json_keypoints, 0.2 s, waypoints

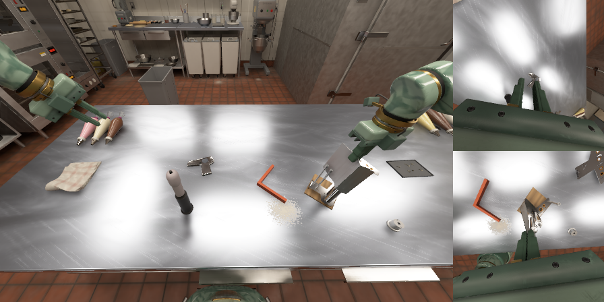R 457 -381 243, 2 1 -100, 15 -99 -1, 1. L 558 399 309, 34 -32 -88, 61 -64 47, 19. Base. Head 0 46. Camera 161 0 579, 69 0 -72, 0 -100 0
{"right": {"points": [454.2, -382.4, 363.0, 455.2, -371.1, 243.1, 458.3, -391.4, 242.9]}, "left": {"points": [517.4, 437.5, 414.6, 569.7, 386.5, 317.5, 546.2, 411.2, 299.5]}, "base": [0.0, 0.0, 0.000], "head": [0.000, 0.807]}

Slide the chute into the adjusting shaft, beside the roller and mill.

{"right": {"points": [453.6, -383.6, 334.5, 454.7, -372.4, 214.6, 457.7, -392.2, 214.4]}, "left": {"points": [517.1, 437.3, 414.9, 569.5, 386.3, 317.8, 546.0, 411.0, 299.8]}, "base": [0.0, 0.2, 0.000], "head": [-0.002, 0.808]}
